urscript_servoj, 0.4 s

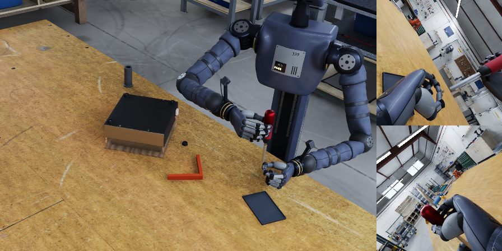R joints 58 24 -53 86 105 -25 43, 609 79 316, -23 97 -3, 97 23 4, 23, tips 16 27 124, 21 66 124, 5 63 125, -12 63 122, -28 63 109. L joints 14 27 -33 96 94 7 32, 607 82 132, 44 -88 16, -90 -44 2, 0, tips 18 -39 106, 20 -50 107, 7 -45 63, -10 -43 56, -22 -42 51. Torso joints 631. Base. Camera 1912 376 1152, -76 -34 -55, -44 89 6
servoj([1.0093, 0.4142, -0.9204, 1.5049, 1.8409, -0.4431, 0.7451]) # right
rq_move(195) # right
set_thumb([0.016, 0.027, 0.124]) # right
set_index([0.021, 0.066, 0.124]) # right
set_middle([0.005, 0.063, 0.125]) # right
set_ring([-0.012, 0.063, 0.122]) # right
set_little([-0.028, 0.063, 0.109]) # right
servoj([0.2509, 0.4635, -0.5760, 1.6803, 1.6406, 0.1169, 0.5511]) # left
rq_move(255) # left
set_thumb([0.018, -0.039, 0.106]) # left
set_index([0.020, -0.050, 0.107]) # left
set_middle([0.007, -0.045, 0.063]) # left
set_ring([-0.010, -0.043, 0.056]) # left
set_little([-0.022, -0.042, 0.051]) # left
set_torso([0.631])
set_base([0.000, 0.000, 0.0000])

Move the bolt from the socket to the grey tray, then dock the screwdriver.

servoj([1.0233, 0.4630, -0.8634, 1.5043, 1.8971, -0.5147, 0.7219]) # right
rq_move(233) # right
set_thumb([0.019, 0.061, 0.110]) # right
set_index([0.020, 0.046, 0.117]) # right
set_middle([0.005, 0.054, 0.121]) # right
set_ring([-0.011, 0.057, 0.120]) # right
set_little([-0.028, 0.064, 0.109]) # right
servoj([0.2761, 0.5417, -0.6396, 1.6521, 1.3684, 0.1353, 0.8453]) # left
set_thumb([0.019, -0.047, 0.101]) # left
set_index([0.021, -0.042, 0.101]) # left
set_little([-0.021, -0.042, 0.051]) # left
set_base([0.000, 0.000, -0.0001])
